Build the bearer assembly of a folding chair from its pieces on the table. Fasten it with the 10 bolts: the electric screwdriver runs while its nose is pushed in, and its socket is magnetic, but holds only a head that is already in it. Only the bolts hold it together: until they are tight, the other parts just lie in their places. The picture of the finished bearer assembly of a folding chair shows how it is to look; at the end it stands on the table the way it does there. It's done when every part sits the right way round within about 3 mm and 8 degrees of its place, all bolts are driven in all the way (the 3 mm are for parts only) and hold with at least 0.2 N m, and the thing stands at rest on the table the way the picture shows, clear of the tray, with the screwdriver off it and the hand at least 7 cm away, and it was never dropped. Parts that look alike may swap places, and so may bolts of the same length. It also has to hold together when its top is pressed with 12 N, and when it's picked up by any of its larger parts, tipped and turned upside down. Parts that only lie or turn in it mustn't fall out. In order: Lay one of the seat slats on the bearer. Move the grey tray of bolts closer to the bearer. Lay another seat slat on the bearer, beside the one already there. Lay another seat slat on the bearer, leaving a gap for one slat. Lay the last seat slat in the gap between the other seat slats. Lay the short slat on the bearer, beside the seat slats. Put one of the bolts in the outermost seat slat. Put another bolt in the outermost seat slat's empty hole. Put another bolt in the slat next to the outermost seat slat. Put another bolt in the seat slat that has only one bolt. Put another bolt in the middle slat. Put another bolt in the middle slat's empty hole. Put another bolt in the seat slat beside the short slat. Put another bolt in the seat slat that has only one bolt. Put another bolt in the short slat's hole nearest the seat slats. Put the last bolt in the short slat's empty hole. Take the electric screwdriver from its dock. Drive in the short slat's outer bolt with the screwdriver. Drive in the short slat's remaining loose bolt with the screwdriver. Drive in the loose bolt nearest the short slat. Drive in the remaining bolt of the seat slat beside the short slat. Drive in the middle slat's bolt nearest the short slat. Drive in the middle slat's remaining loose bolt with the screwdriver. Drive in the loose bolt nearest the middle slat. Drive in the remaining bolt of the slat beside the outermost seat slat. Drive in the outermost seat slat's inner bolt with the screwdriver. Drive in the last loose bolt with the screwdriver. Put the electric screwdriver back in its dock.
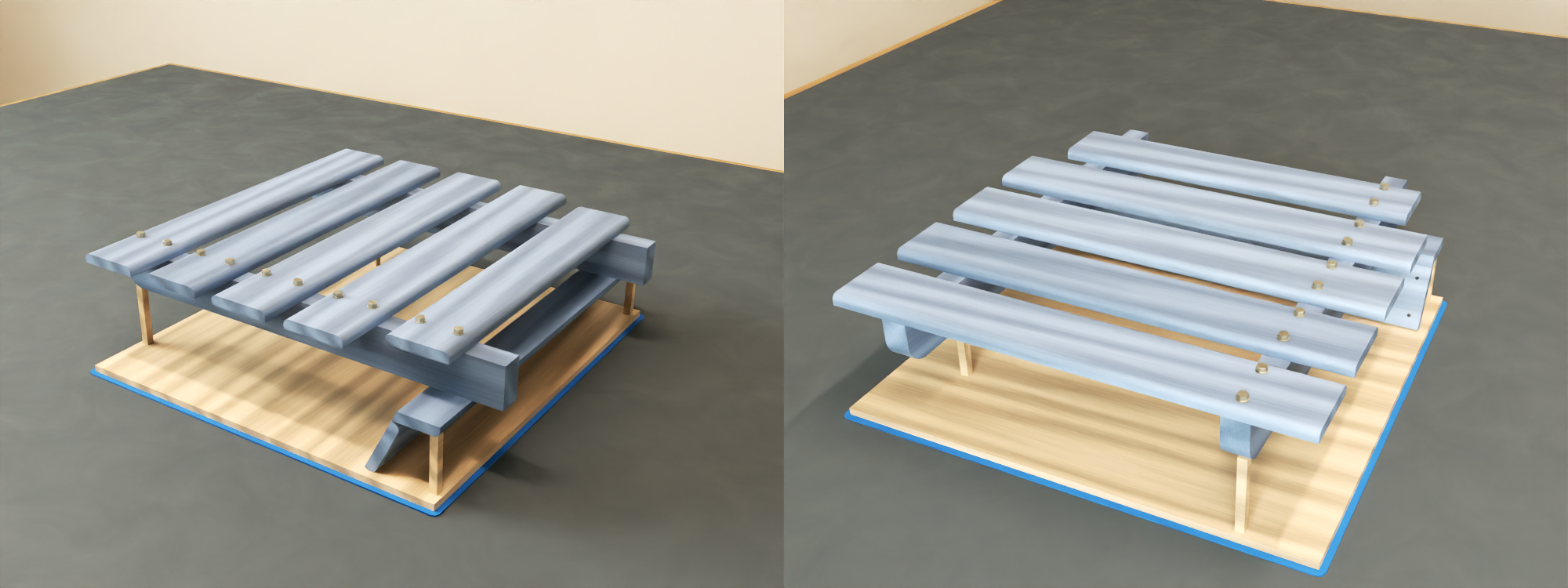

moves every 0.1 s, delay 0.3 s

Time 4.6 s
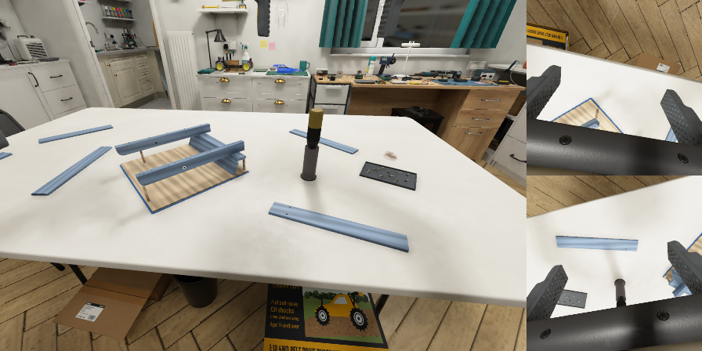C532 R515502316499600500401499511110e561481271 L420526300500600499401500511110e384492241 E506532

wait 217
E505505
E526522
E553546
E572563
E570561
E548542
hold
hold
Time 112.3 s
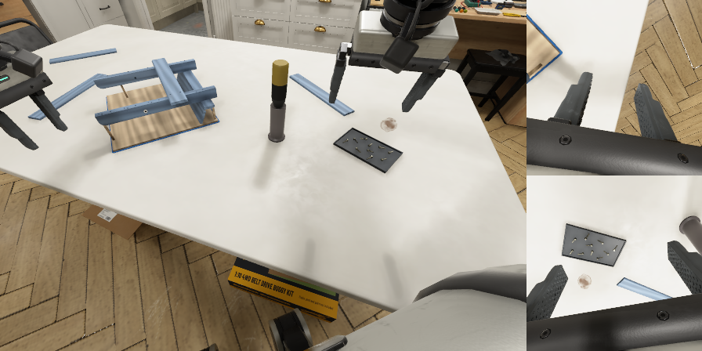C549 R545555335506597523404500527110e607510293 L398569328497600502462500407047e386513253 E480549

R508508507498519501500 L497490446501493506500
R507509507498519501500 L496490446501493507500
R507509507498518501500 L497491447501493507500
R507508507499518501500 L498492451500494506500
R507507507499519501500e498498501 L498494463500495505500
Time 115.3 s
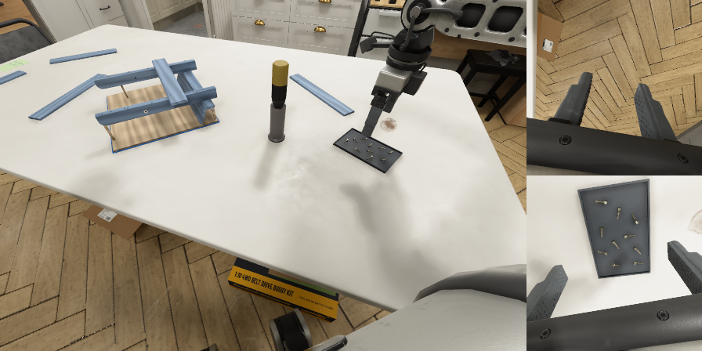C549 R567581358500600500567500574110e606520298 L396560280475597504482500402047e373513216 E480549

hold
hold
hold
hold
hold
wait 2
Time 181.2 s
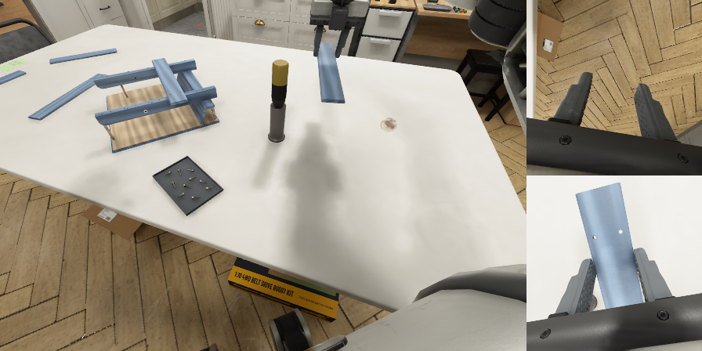C549 R540554399504596526598501480043e565510320 L396560280475597504482500402047e373513216 E480549

R503465492499518499500
R503472484500519499500
R505481476500518500500
R508490468500516500500
R509496464500515500500
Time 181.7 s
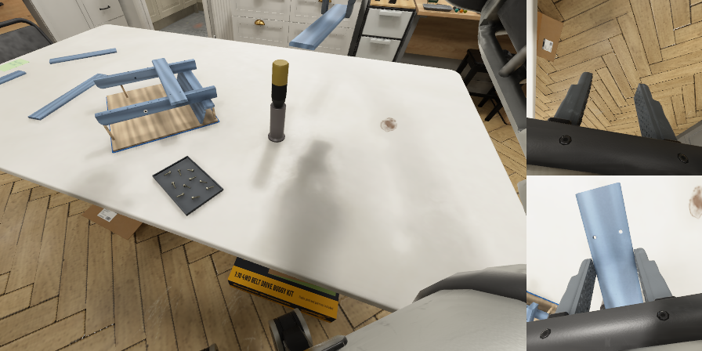C549 R541533397513596523586501448043e554502318 L396560280475597504482500402047e373513216 E480549

R512499467499516500500
R516500475499518501500
R521500489499518501500
R524501502499518500500
R522509509499518500500
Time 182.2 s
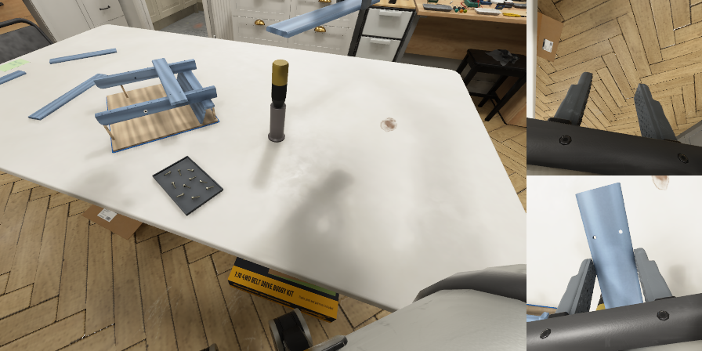C549 R545529382519596519568501427043e571498314 L396560280475597504482500402047e373513216 E480549

R517518509500517500500
R511521505500512500500
R505520501500508500500
R501513500
hold
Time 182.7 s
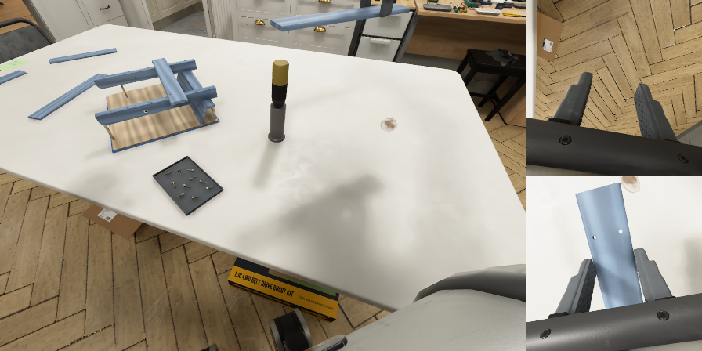C549 R556533382523597511541500409043e573500314 L396560280475597504482500402047e373513216 E480549

hold
hold
hold
hold
hold
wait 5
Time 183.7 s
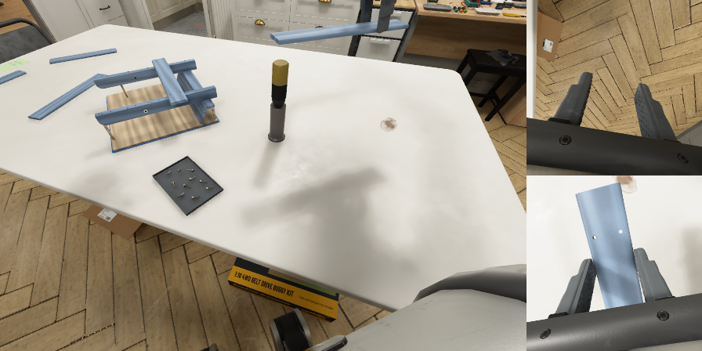C549 R557539382524597509534500406043e575502314 L396560280475597504482500402047e373513216 E480549

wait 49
B500500501
R497500501 L499500498 B500500507
R490500503500499500500 L496500494500498500500 B500500517
R480500505500497500500 L493500488500497500500 B500500528
R474499507500495500500 L491500484500496500500 B500500539
R473500507501495500500 L491500482500495500500 B500500548
R473500507501495500500 L491500482500495500500 B500500557
R475500506500496500500 L492500483500496500500 B500500564
